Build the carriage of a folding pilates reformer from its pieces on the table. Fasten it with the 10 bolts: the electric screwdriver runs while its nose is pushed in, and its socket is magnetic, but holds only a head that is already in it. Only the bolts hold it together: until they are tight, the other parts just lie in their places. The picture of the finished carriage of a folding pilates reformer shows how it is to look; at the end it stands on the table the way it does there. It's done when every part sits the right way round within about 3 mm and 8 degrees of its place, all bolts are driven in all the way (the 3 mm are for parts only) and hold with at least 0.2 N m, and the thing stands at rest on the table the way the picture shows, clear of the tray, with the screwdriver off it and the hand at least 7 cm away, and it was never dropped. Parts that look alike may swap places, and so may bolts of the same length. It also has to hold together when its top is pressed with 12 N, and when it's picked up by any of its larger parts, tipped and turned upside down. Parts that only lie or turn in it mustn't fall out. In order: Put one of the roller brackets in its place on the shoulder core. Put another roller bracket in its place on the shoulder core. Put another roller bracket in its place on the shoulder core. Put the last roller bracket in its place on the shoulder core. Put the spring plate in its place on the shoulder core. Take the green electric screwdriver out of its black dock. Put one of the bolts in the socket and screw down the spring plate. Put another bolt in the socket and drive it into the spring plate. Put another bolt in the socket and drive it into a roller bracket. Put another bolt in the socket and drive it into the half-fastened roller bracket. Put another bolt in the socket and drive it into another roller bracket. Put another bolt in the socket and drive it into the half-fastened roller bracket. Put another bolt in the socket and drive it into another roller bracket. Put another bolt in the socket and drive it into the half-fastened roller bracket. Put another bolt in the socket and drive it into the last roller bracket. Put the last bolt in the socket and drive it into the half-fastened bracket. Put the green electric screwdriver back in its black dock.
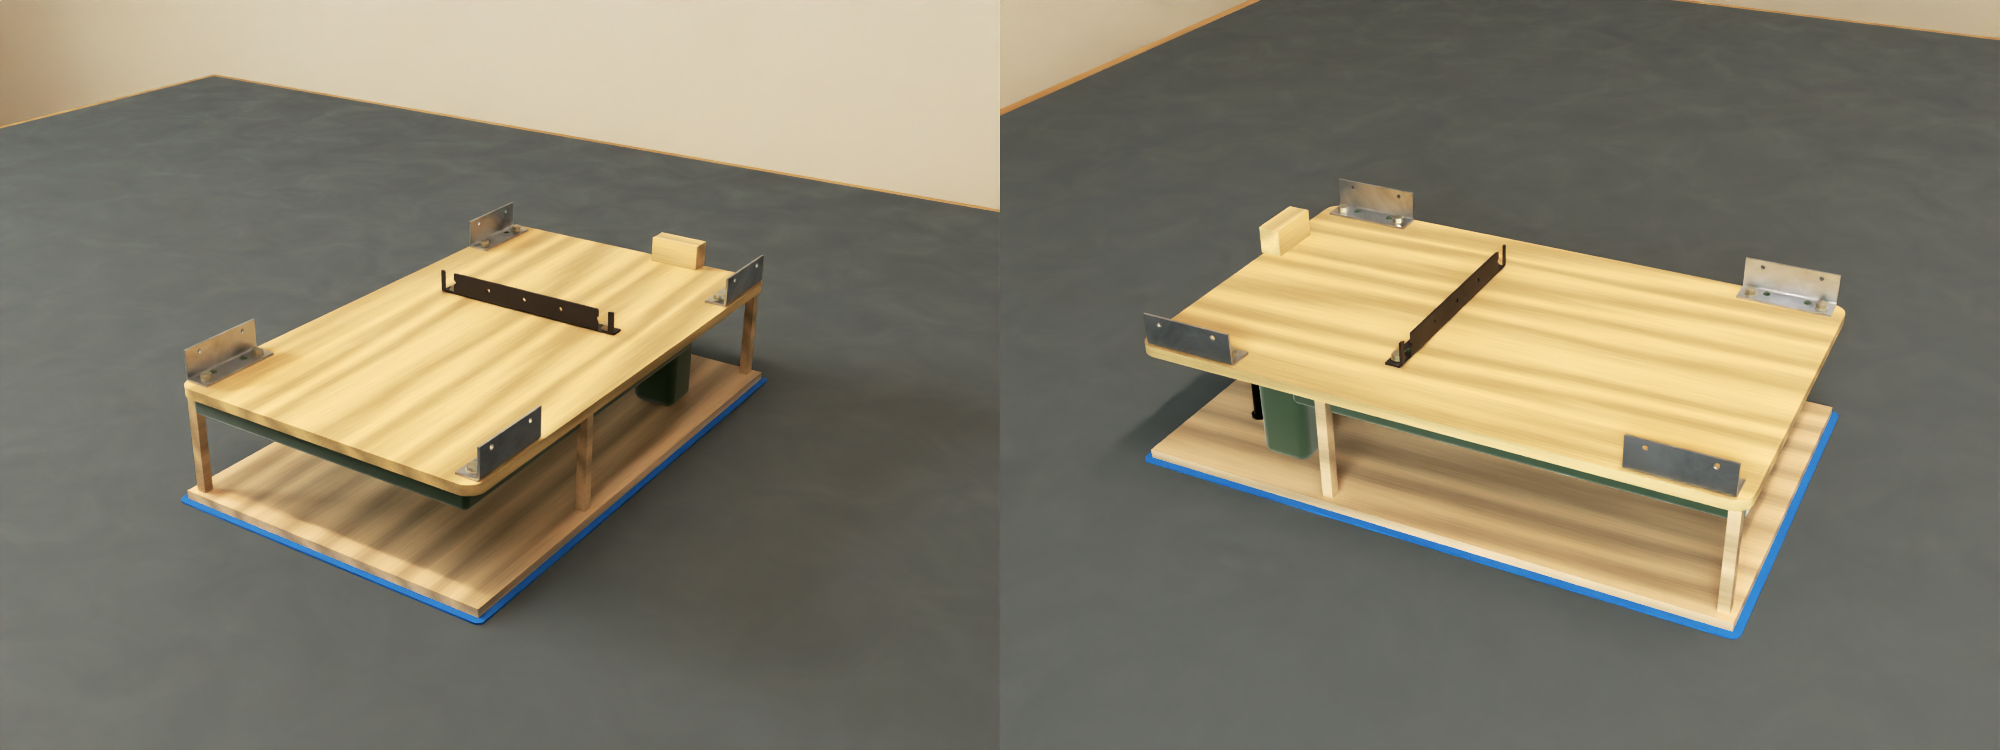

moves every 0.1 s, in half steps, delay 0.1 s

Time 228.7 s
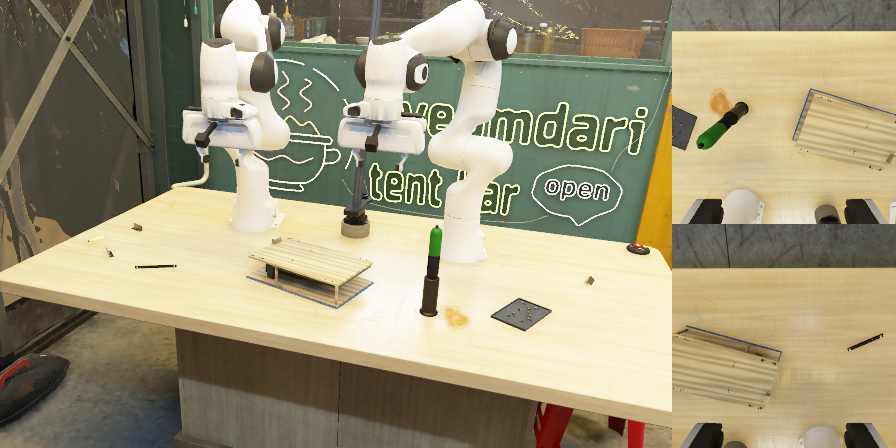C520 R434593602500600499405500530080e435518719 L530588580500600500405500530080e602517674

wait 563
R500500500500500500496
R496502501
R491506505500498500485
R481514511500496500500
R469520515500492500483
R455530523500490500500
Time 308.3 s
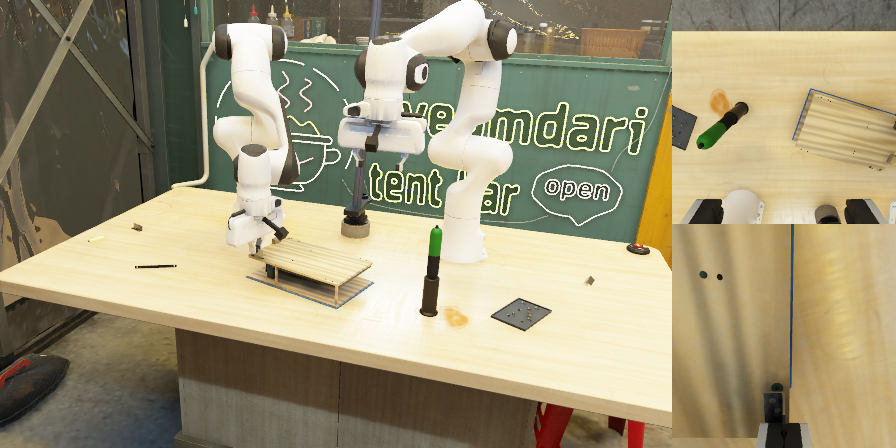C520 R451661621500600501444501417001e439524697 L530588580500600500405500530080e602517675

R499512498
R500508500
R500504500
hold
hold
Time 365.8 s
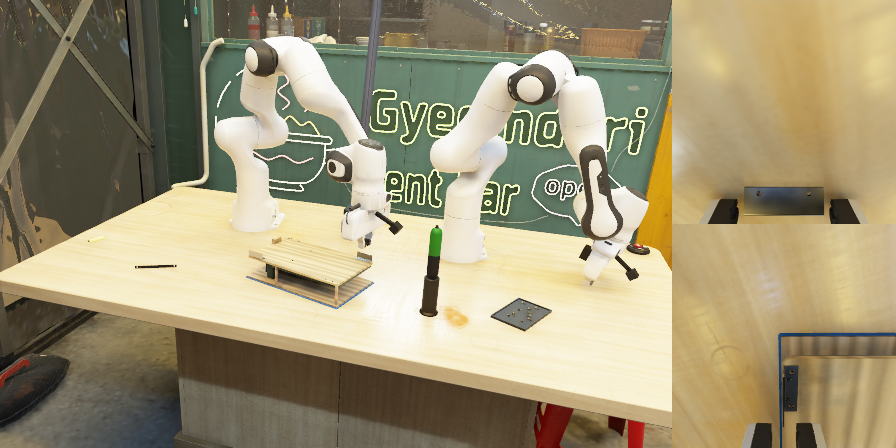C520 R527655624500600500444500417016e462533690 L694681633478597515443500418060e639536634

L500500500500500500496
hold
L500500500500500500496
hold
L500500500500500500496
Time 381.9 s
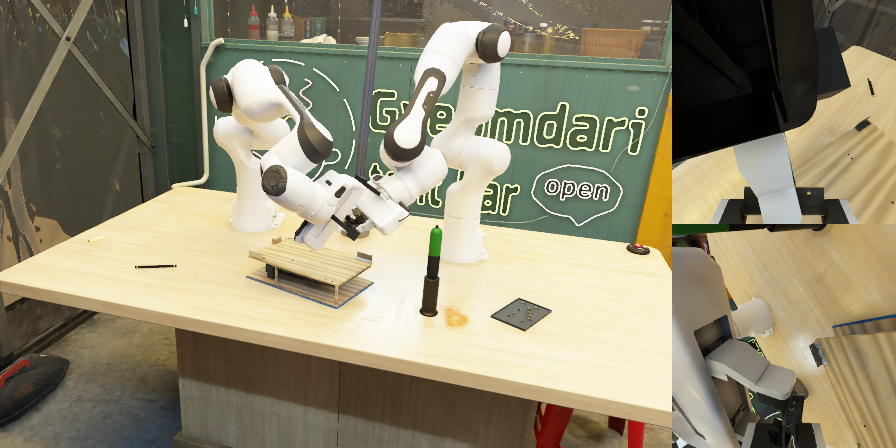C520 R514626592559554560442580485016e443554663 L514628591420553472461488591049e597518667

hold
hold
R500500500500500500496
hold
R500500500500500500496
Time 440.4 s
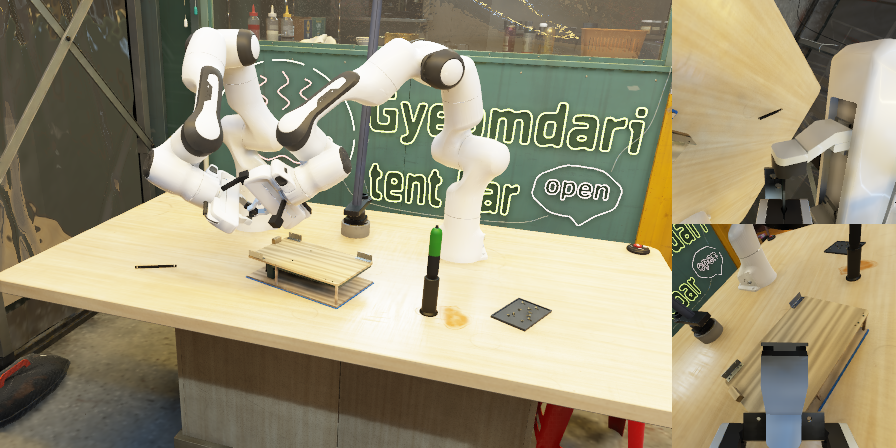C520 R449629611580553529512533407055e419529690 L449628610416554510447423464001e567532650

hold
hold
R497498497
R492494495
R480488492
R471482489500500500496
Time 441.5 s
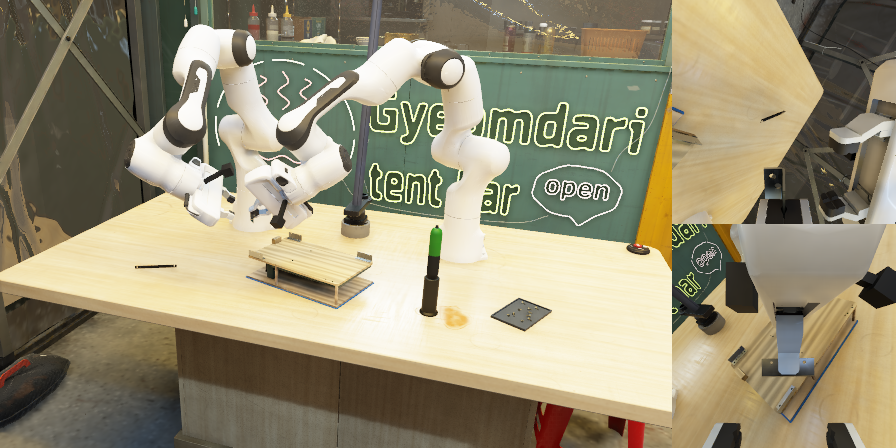C520 R436624608578555528511532406056e417530691 L451628609418557509444425463001e567532650

R418530521488498515500 L539520484509490478500
R417540528486496516496 L546522479509488473500
R418546532487496517500 L551524477510486469500
R416550532488496519496 L555524476509486467500
R416550532486496520500 L560522476507486468500
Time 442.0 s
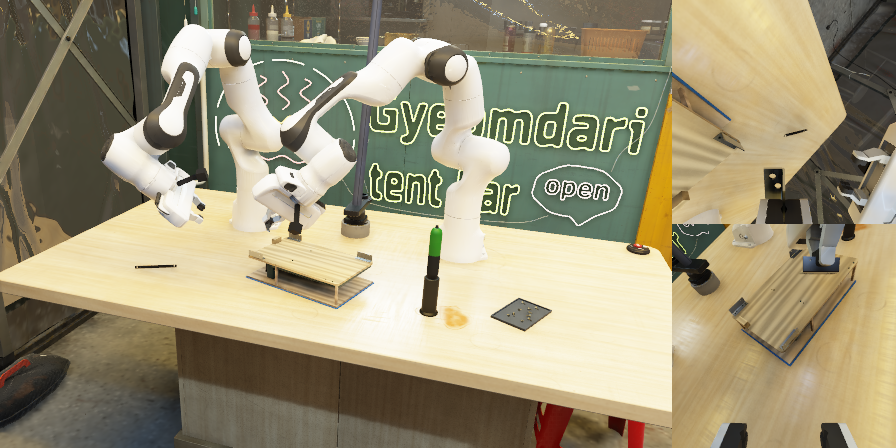C520 R417631613571566524511524404048e413529693 L460633605429570507435440453001e569530652

R418550532486496520496 L560522476508484469500
R419548534487496522500 L558522477506482470500
R420548533487496522496 L558526477506482468500
R420546531487496522500 L558524477504482469500
R420550531488496519496 L559524475504482469500
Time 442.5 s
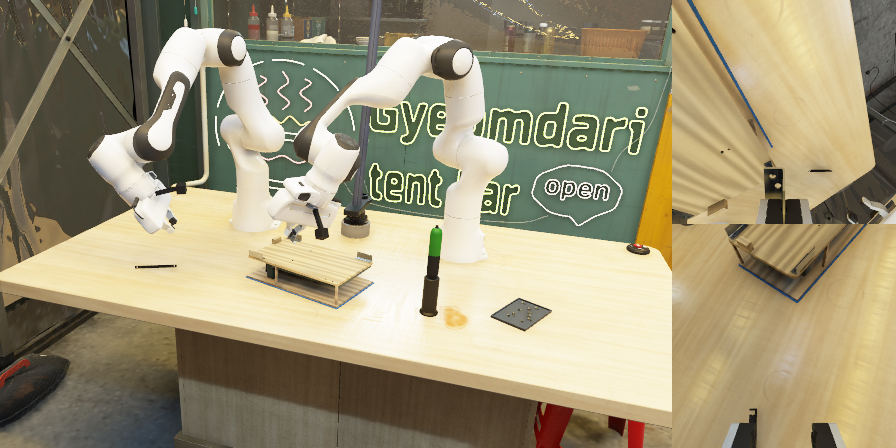C520 R393645622556581517511512401036e410529695 L477640599454589505429467437001e572528654

R419550534488496519500 L560526476504482469500
R423552534489496521496 L559524475502480470500
R428550530489496521500 L560522476500480470500
R441552525491496516496 L554524478500482470500
R450548520492498513500 L546528481499484475500
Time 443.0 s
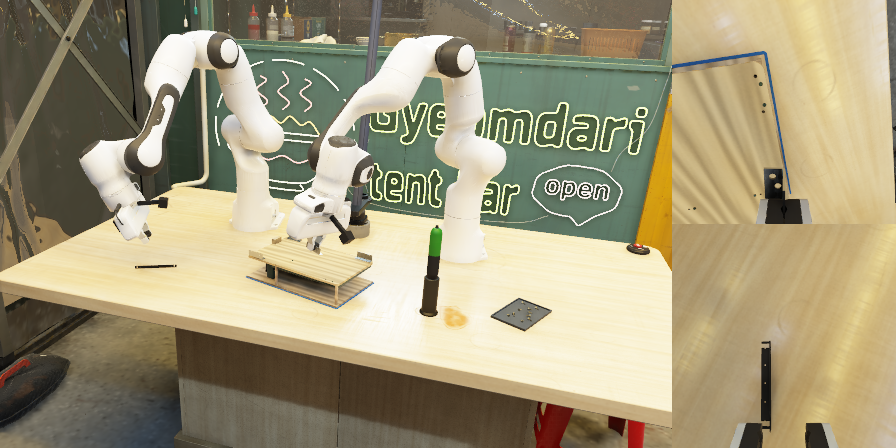C520 R372658630541591509514504401028e405531695 L493646592480598502435488424001e572528655

R464542513493498511496 L537530485499488479500
R475534507496498508500 L529528487498490484500
R486528503499500504496 L520526491500494487500
R494520500499500503500 L513524495500496494500
R500510500 L504518499499498498500
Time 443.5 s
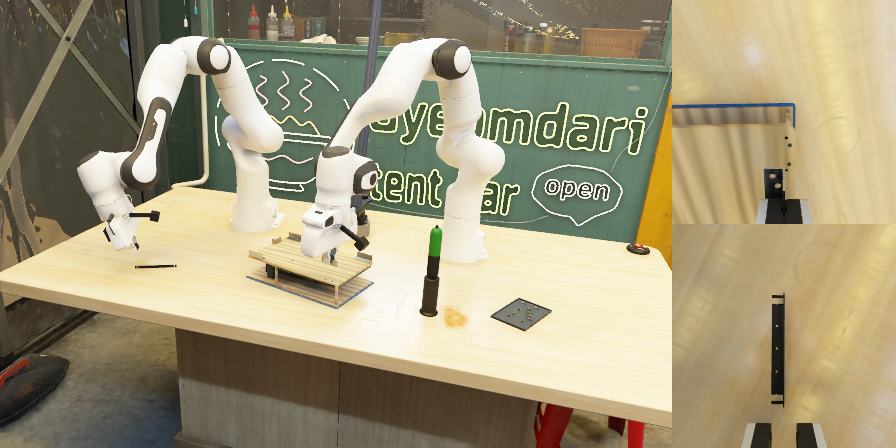C520 R362668634534594506515500401016e400535693 L503654589499600500443499418001e569530653

L502512499499500498500
hold
L498502501
hold
L500500500
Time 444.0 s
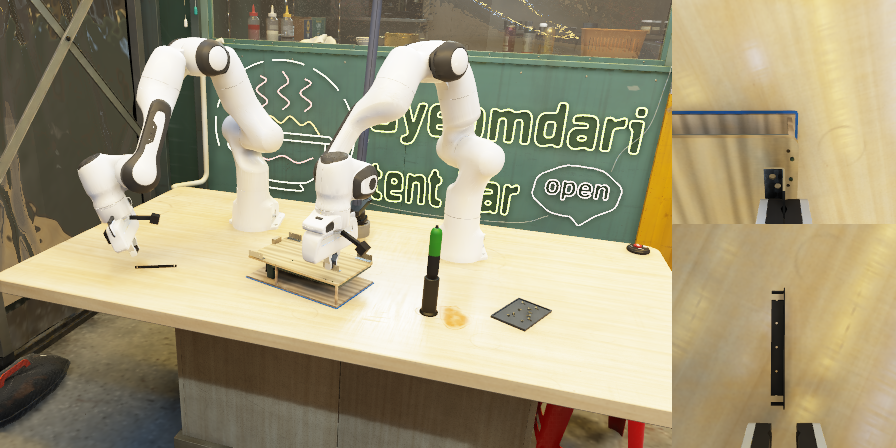C520 R362670634534594505516500401016e400536692 L504656588500600500444500417001e567531653

hold
hold
hold
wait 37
L499504498
L497510497
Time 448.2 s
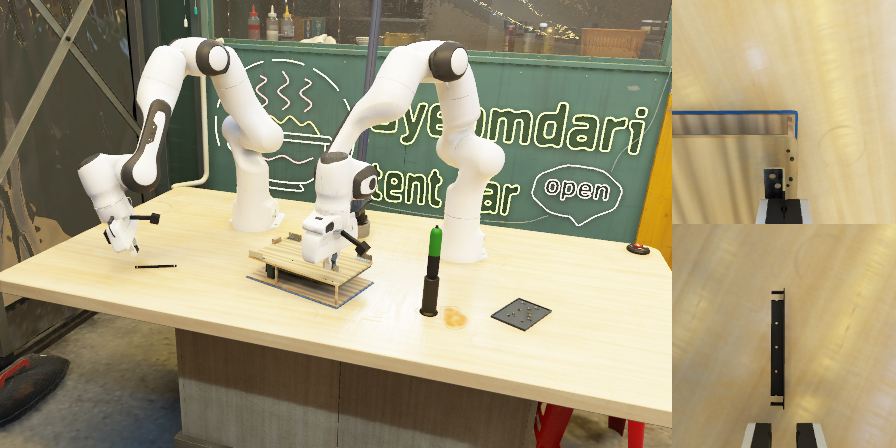C520 R362670634533594505516500401016e400536692 L504656588500600500444500417001e567531653

L495516491
L493522488
L494522489500498500500
L494520494
L497516497
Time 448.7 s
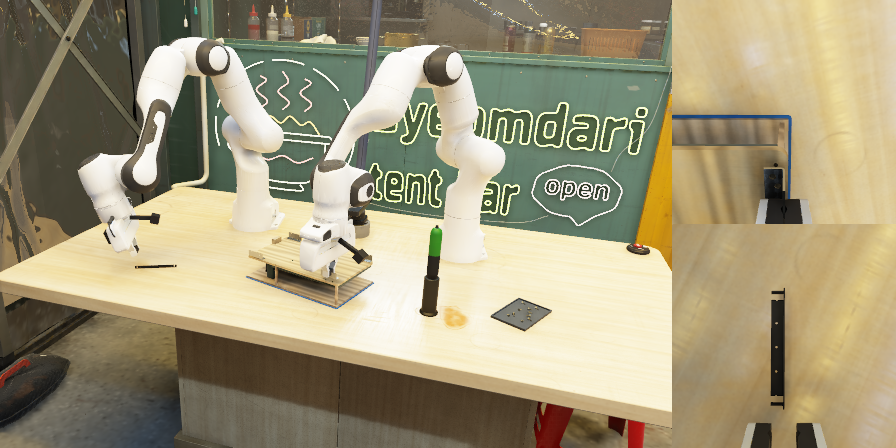C520 R362670634533594505516500401016e400536692 L502661586500600500444500417001e563534650

L499512498
L502506499
L500504500
hold
L500504500500500500497
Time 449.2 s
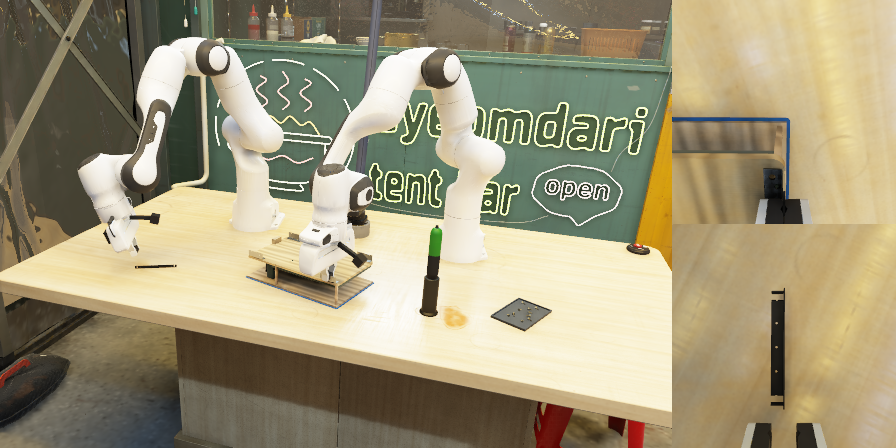C520 R362670634533594505516500401016e400536692 L502663586500600500444500417001e562536650

hold
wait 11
L499502498
L499500498
L500502500
hold
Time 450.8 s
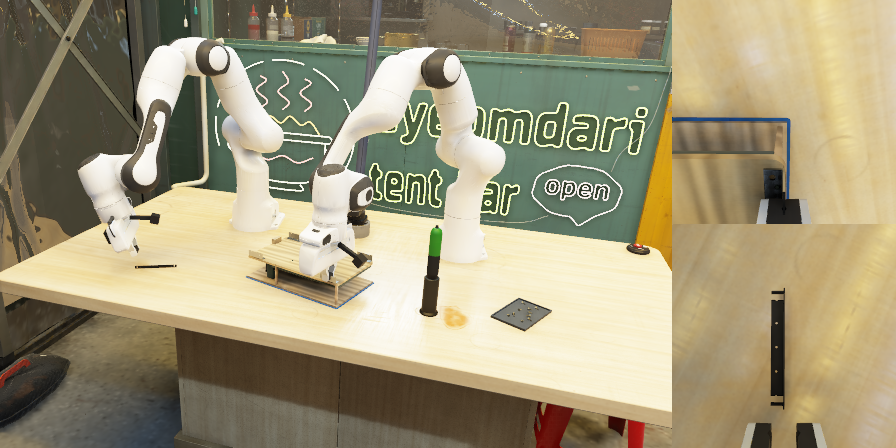C520 R362670634533594505516500401016e400536692 L502663586500600500444500417000e562536649

L501502502
L499502503
L498502501
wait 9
L500502500500500500516
hold
hold
hold
hold
hold
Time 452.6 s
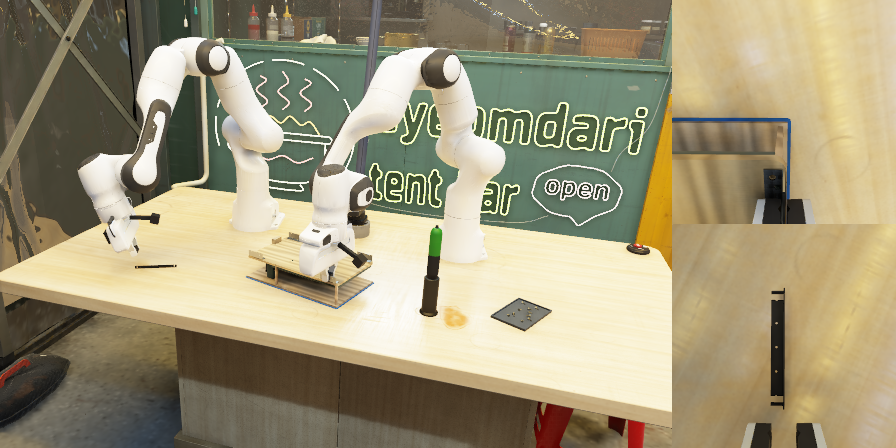C520 R362670634533594505516500401016e400536692 L502664586500600500444500417004e562536649

hold
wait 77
R500502500 L500498500
R502506499 L500492500
R504514501 L500482500
R510524503 L500472500
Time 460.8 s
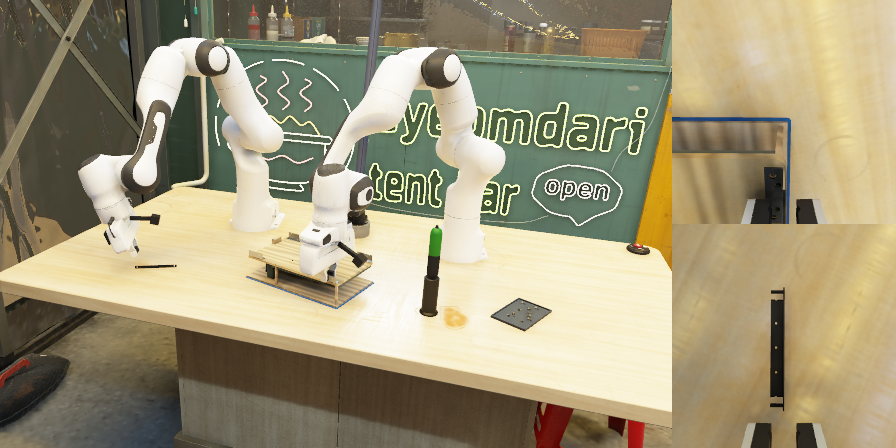C520 R363670634533594505516500401016e399536692 L502663586500600500444500417016e562535650

R514534503500502500500 L502464499
R515534501e498514482 L502468499
R513528500 L500476500
R508522499 L499488503
R505518502
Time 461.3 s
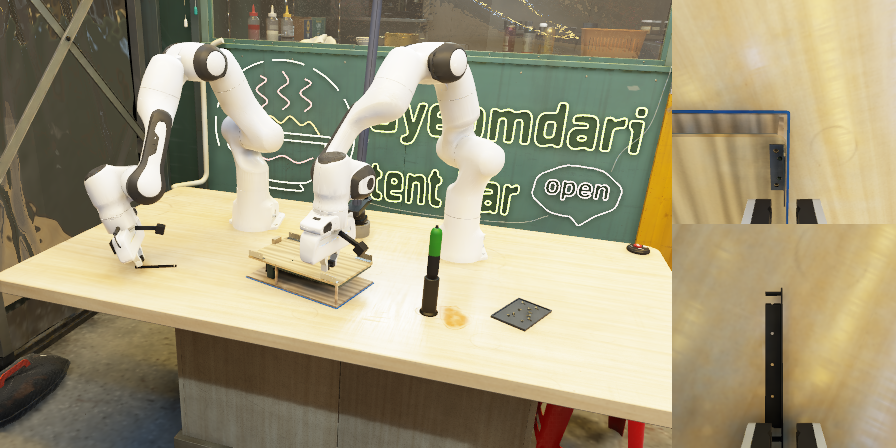C520 R366678634534594505515500401016e398539688 L502655586500600500444500417016e566532652

R503510501
hold
R500502500
R502502499
R502504499
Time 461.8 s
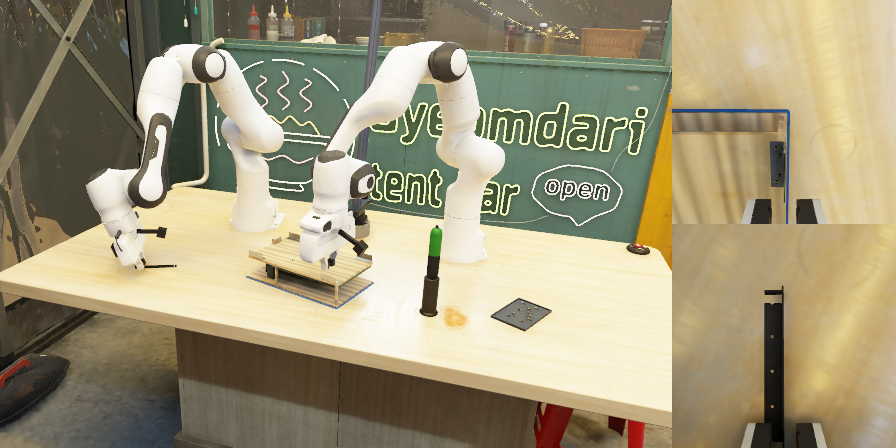C520 R366680634533594505515500401016e397540687 L502655586500600500444500417016e566532652

hold
hold
R500500500500500500496
hold
hold
R500500500500500500497
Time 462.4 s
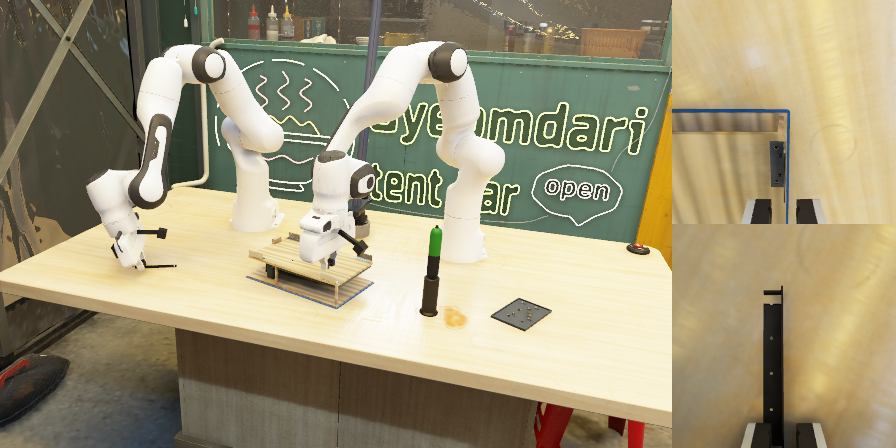C520 R367681634534594505515500401014e397540687 L502655586500600500444500417016e566532652

R500500500500500500497
R500500500500500500497
hold
R500500500500500500497
hold
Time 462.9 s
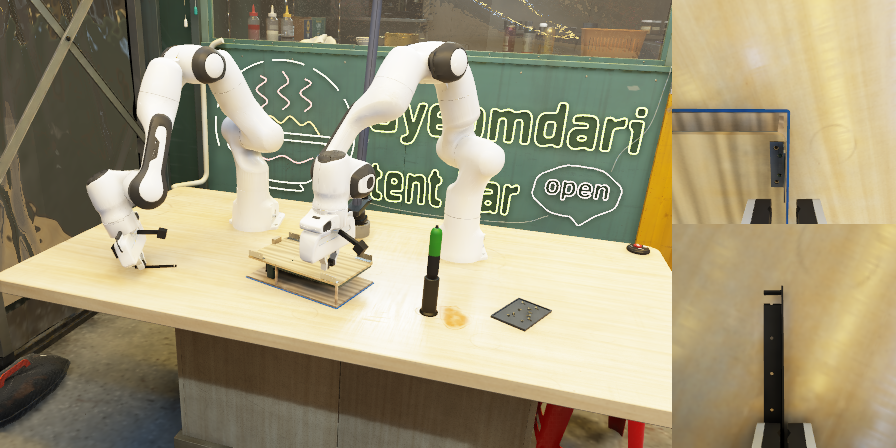C520 R367681634534594505515500401005e397540687 L502655586500600500444500417016e566532652

hold
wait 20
R500500500
R500496500 L498498501501502502500
R500492500 L494494502499504504500
R500484500 L489488506500508506500
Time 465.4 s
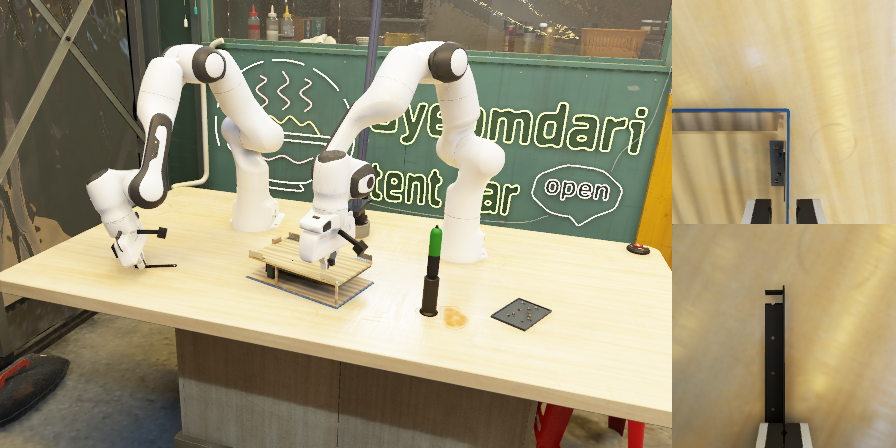C520 R367680634533594505515500401001e397540687 L502655586499600500443500418016e566532652

R504476501500502500500 L486484509502512510500
R514466497501508497500 L480478509504516516500
R523460494502512495500 L474472511502520518500
R535458492504516492500 L469466515503524520500
R545458488504520492500 L467464516503526525500
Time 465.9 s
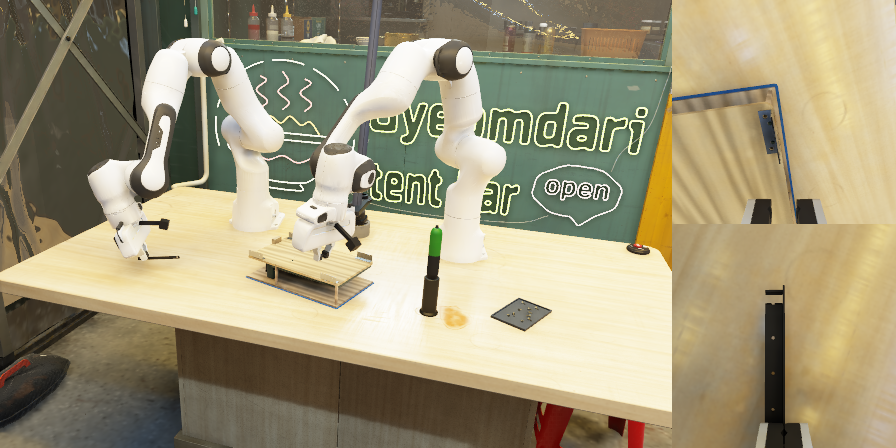C520 R370672634536593503508501400001e401536691 L497649589487599503432493427016e570530652

R557460486505524490500 L467464516503526526500
R565464485506528487500 L466466519503526525500
R570464488507532485500 L464466519501526525500
R570464488507532485500 L464466519499526526500
R568464488508532487500 L464464519497524527500
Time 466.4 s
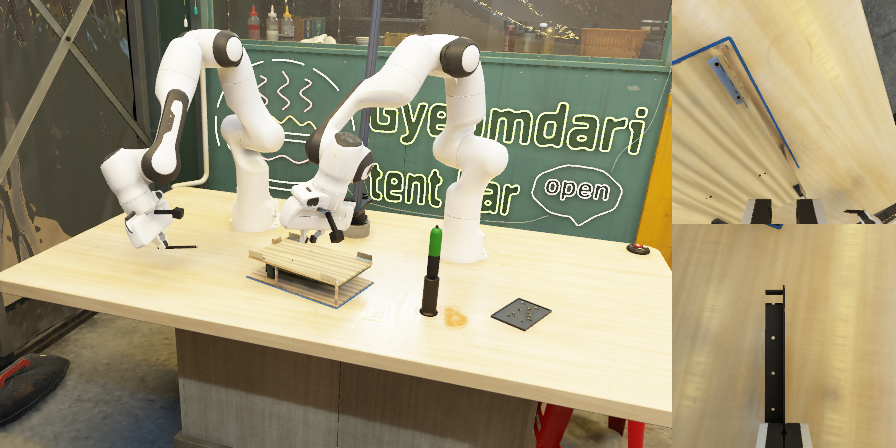C520 R387662630546589498483506402001e409529696 L487640594466594510420477445016e575527653

R569466486510530486500 L464464519497524527500
R569464484509530484500 L464464519497524527500
R568464482508528482500 L466462519495524527500
R567462480511528483500 L466460519493522528500
R568464482513528483500 L466462519493522528500
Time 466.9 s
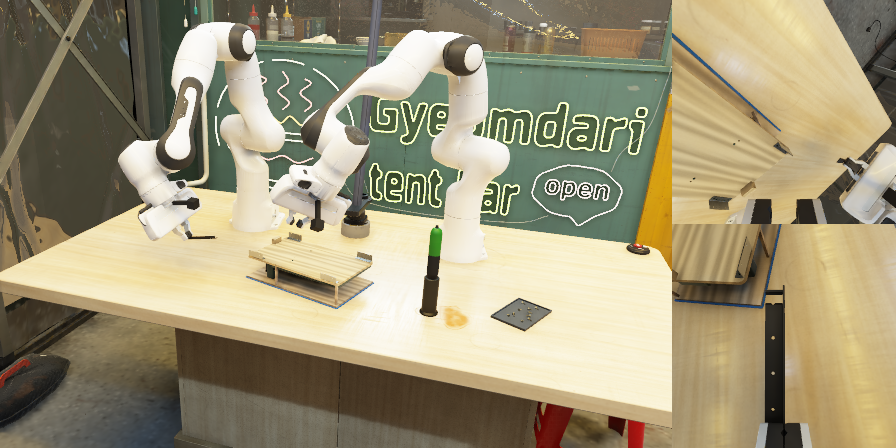C520 R405653626556583490457519412001e417524701 L478630599447583515418454465016e577525655

R569462484510528481500 L466464519493522528500
R567460484510528481500 L466464519493522528500
R569458484512526481500 L464468517492518526500
R569460484514526480500 L465476515492516524500
R569462486514526480500 L464490519494514519500
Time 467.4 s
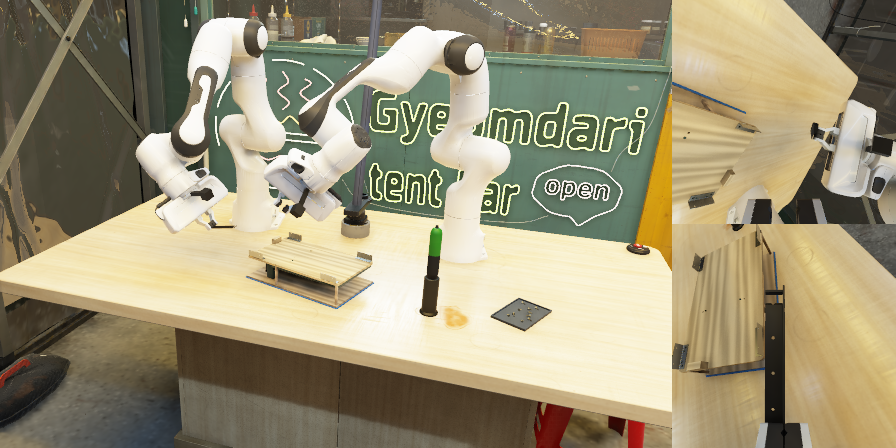C520 R423642622565574484440537429001e424521706 L468621603431569521428432485016e579525656

R572464487514524480500 L467500514495510515500
R565466487515522482500 L471508513497506510500
R560470489513520483500 L476512509498502505500
R549474493512518485500 L481510505499500503500
R537480495509514488500 L487510505
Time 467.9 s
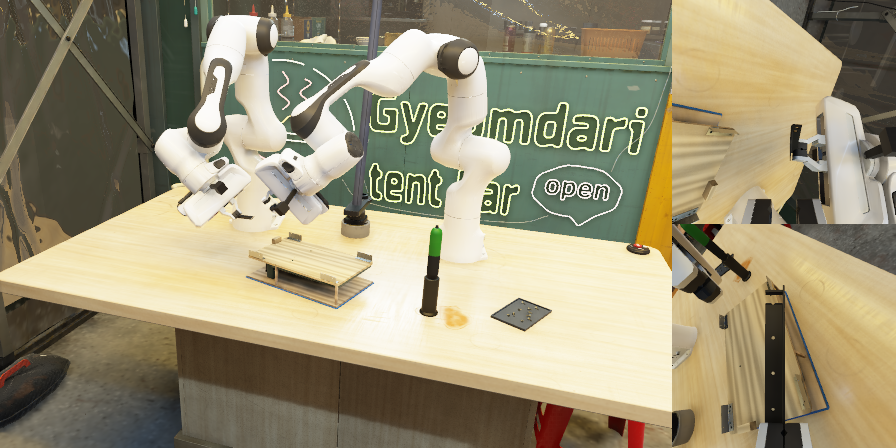C520 R441634619572565478435555449001e431519712 L460622606426563523434425492016e575527653

R526486495505508492500
R518492496502506493500 L499502503
R510496498
hold
hold
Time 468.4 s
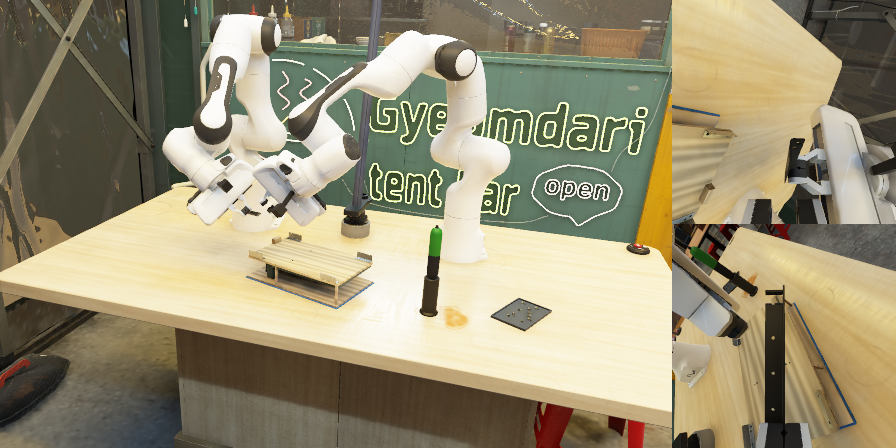C520 R446631618575562476435561455001e433519714 L459623607425562523435425492016e574528652

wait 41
L498500501
L494502502
L489506504498502501500
L481512507
L476516509497502499500
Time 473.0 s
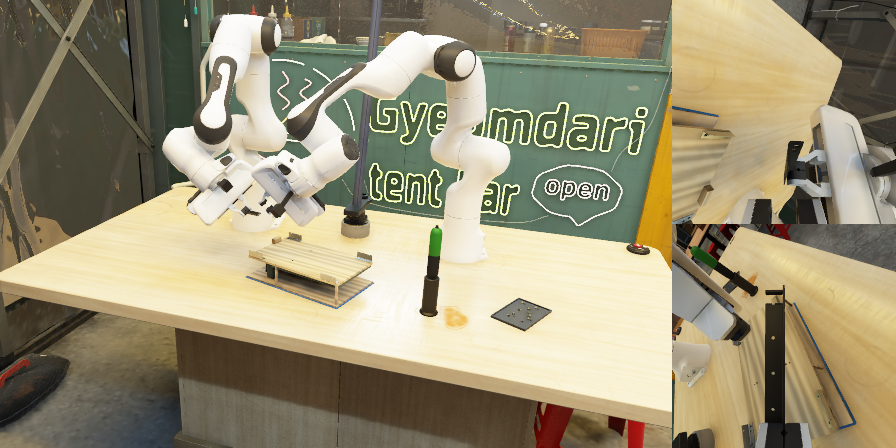C520 R446631618575562476435561455001e433519714 L458624607425562523435425493016e573528652

L477518508
L481514507
L486510503
L491506503
L496502499
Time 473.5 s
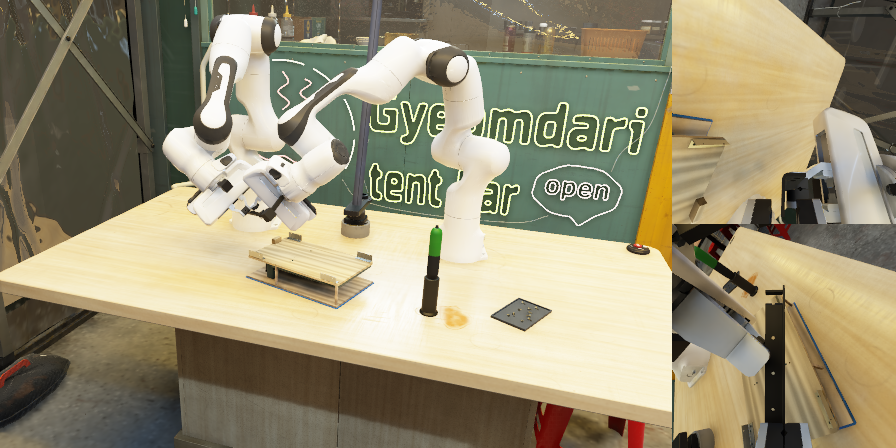C520 R446631618575562476435561455001e433519714 L453627609426563524434425494016e569531650

hold
hold
L502500499500500500496
hold
L500500500
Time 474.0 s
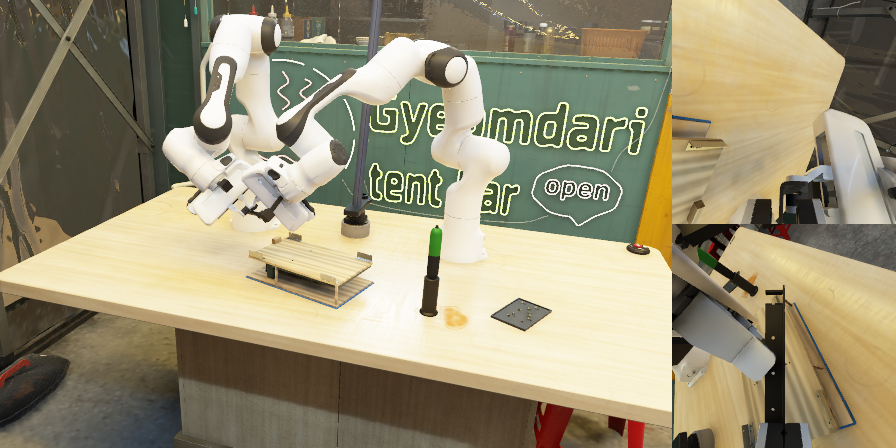C520 R446631618575562476435561455001e433519714 L452628609426563523434425494016e568531650

L500500500500500500497
hold
L500500500500500500497
hold
L500500500500500500497
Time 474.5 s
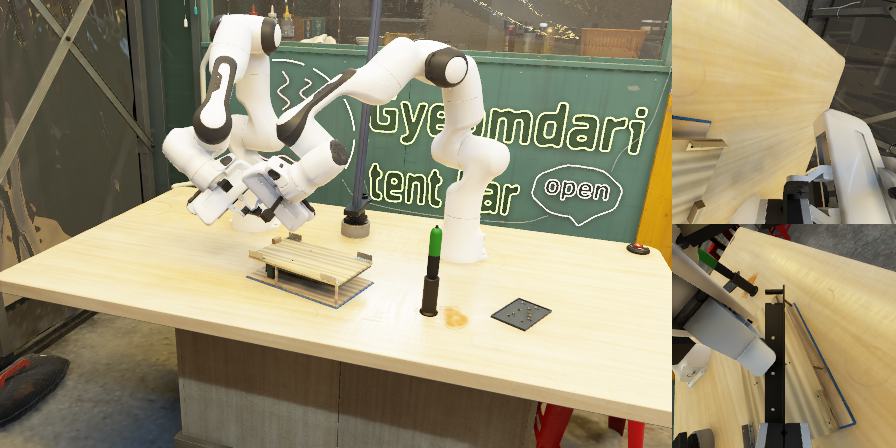C520 R446631618575562476435561455001e433519714 L452628609426563523434425494001e568531650

hold
hold
hold
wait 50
R500500500500500500515
hold
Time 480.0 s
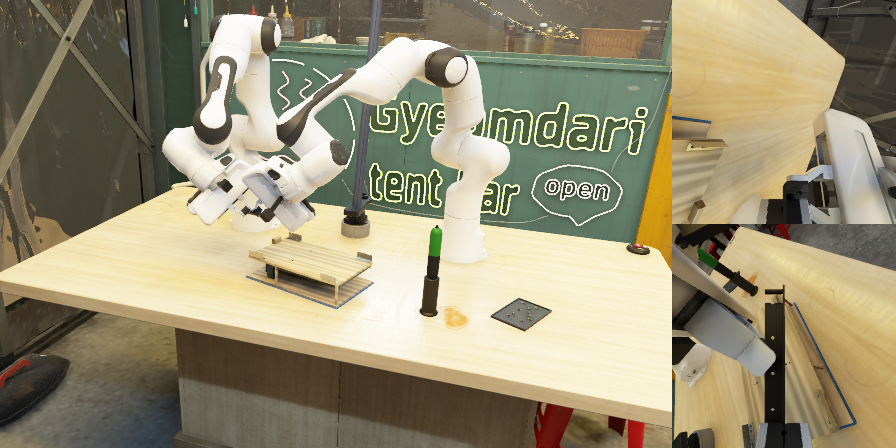C520 R446631618575562476435561455001e433519714 L452628609426563523434425495000e568531650

hold
hold
R496498499
R490492502
R477482506
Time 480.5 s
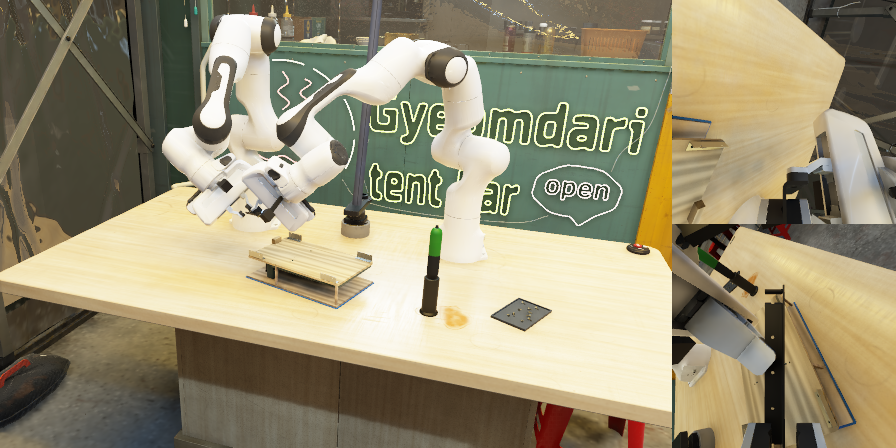C520 R446631618575562476435561455016e433519714 L452628609426563523434425494000e568531650

R462470512
R449462516501500504500 L501500502
R440458522503500508500 L503504503499504496500
R432458524505500515500 L511508507498508488500
R424466525508500523500 L519514510498510482500
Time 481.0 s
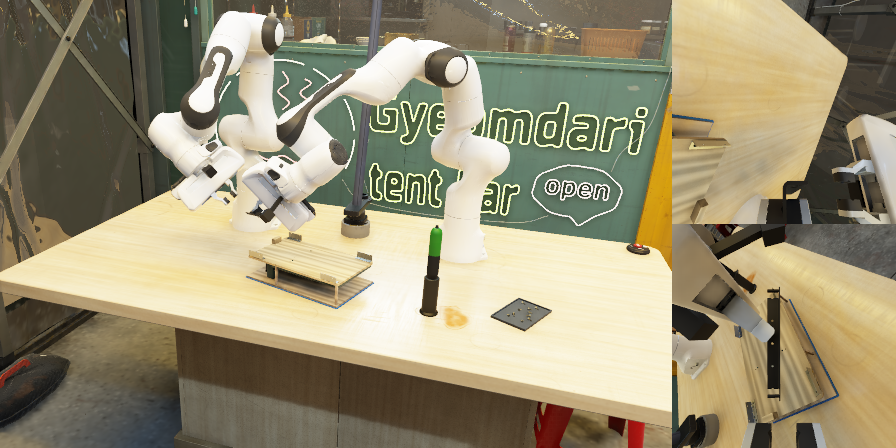C520 R433622622572565476432559456016e435517721 L453628610428565524432426496000e568531650

R422472524510498528500 L522518513497514475500
R421476522512498534500 L524524515498518471500
R425478523513500536500 L529524515497520469500
R435480521512500532500 L531524516500522470500
R447484517510500526500 L530524517500522470500
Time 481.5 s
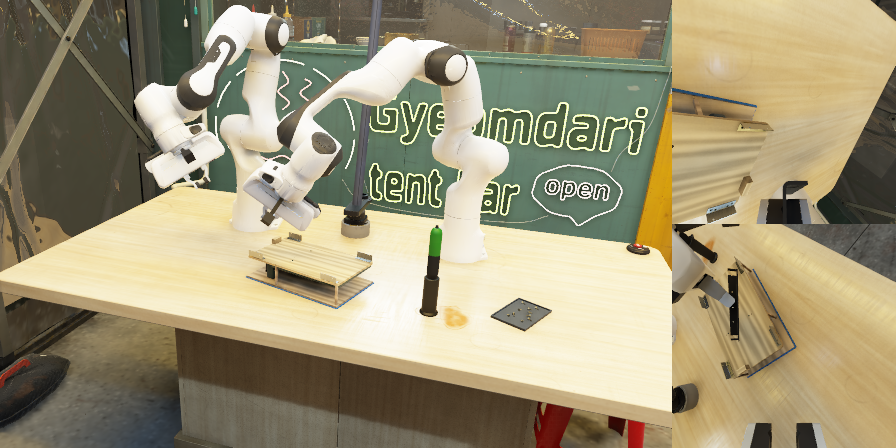C520 R415615628554582482420544460016e439517729 L459633613447579531418443507000e568531651

R462488512507498519500 L530524517502522470500e486508503
R477494506504498511500 L528522518504524469500
L530522517504524471500
R500500500 L529522515504524471500
L530520517507524472500
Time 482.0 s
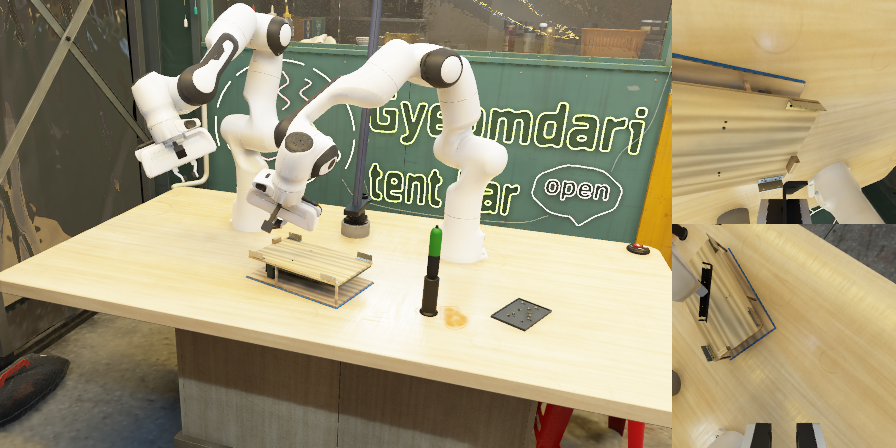C520 R406612631542590487414534462016e441517731 L467640618482589542409469526000e565533651

L531522516509522471500
L531522514511522471500
L528522518511524471500
L527522516513524472500
L525524516514522474500
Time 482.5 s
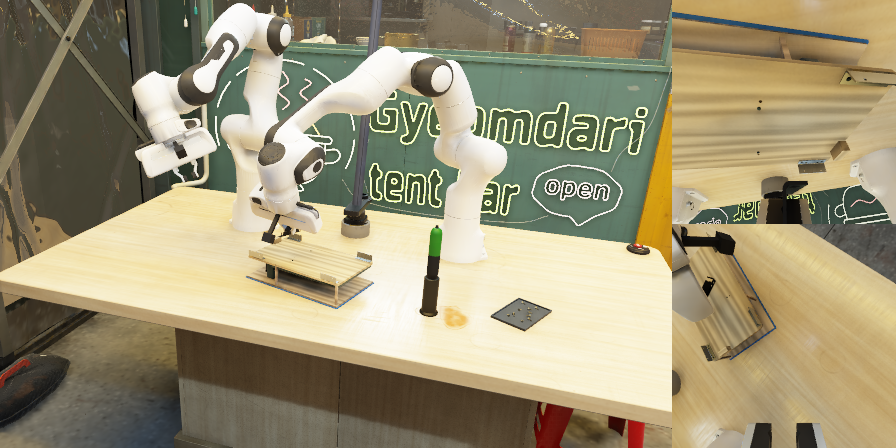C520 R406612631542590487414534462016e441517731 L475646622515586549411490544000e558539648

L523528515513518476500
L517530513510514481500
L511532507507510489500
L506530504504504494500
L503524503
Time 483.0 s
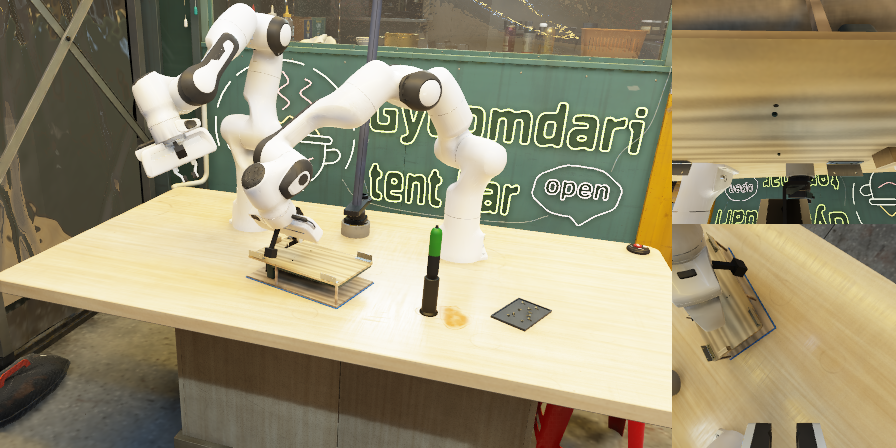C520 R406612631542590487414534462016e441517731 L480653625536577553417500555000e551547645

L500516500
hold
hold
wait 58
L500502500
L502506499
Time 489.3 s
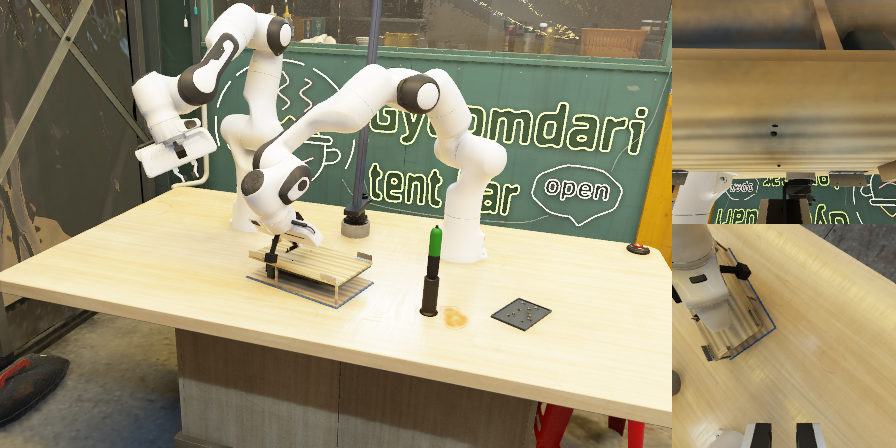C520 R406612631542590487414534462016e441517731 L480656625536577553417500555000e550549644

L506512498
L509518497
L511522496503500501500
L509522497
L506518498
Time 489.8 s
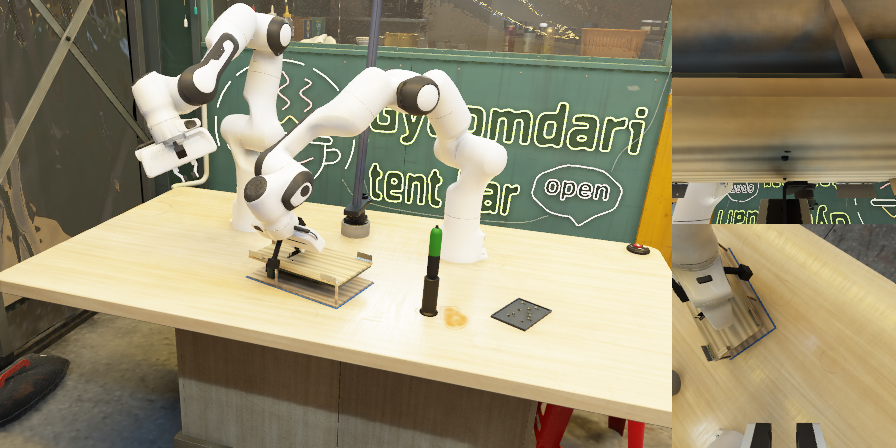C520 R406612631542590487414534462016e441517731 L482660624536576554417500555000e550550643

L500512500
L500508500
hold
L500502500
hold
hold
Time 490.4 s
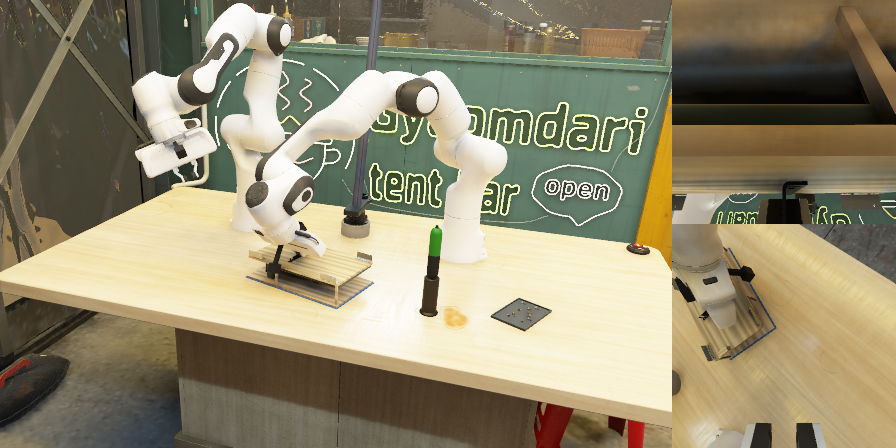C520 R406612631542590487414534462016e441517731 L483663624536576554417499555000e549551642

hold
hold
hold
hold
hold
hold
hold
L501500497
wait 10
L501500497500500500516
hold
hold
hold
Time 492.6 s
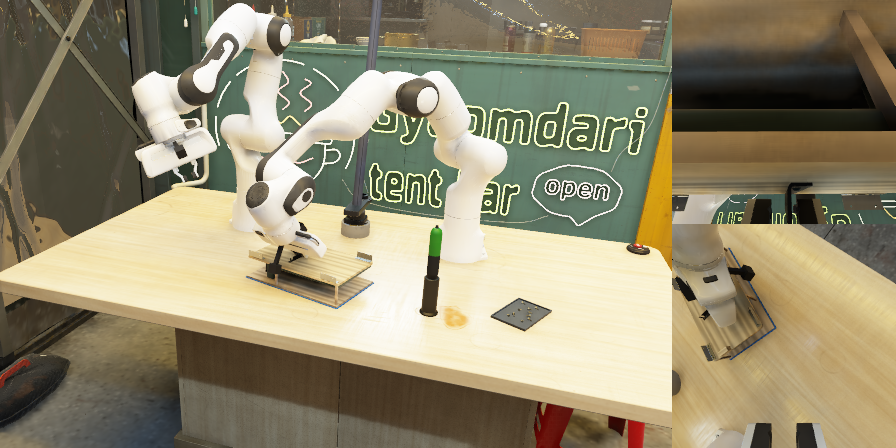C520 R406612631542590487414534462016e441517731 L483663624535576554417499555016e549551642

L499498503
L498494505
L498490505
hold
hold
hold
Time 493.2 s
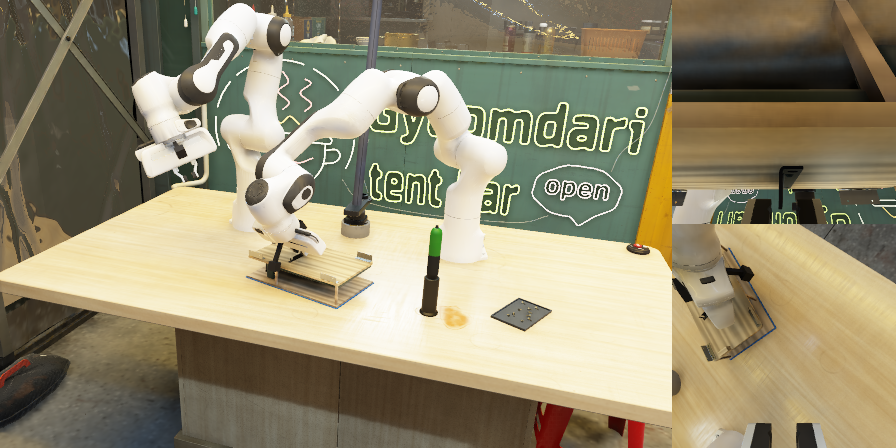C520 R406612631542590487414534462016e441517731 L483661624535576554417499555016e550551643

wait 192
L499498498
L496494495
L496486489
L500478483499504503500
L506468475499506504503
L513458470501510508500
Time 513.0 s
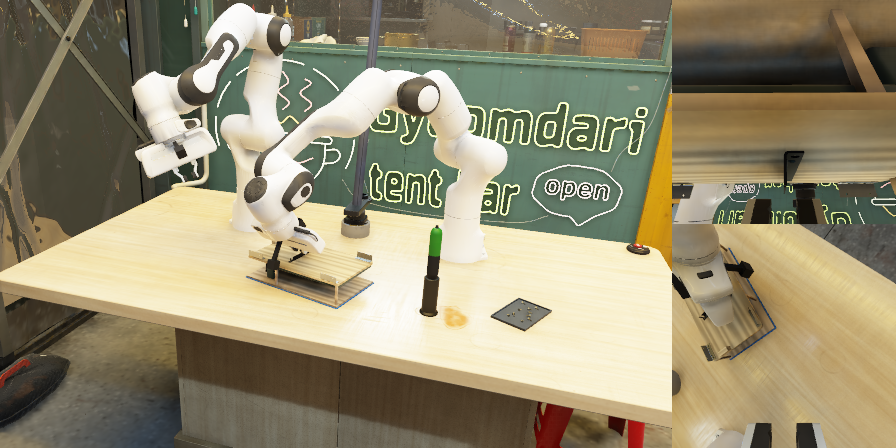C520 R406612631542590487414534462016e441517731 L482659623535576554417499556016e550550642

L524450466500514513500
L536442464500520517496
L549440459499524520500
L559440457499528522500
L563440458499530522506
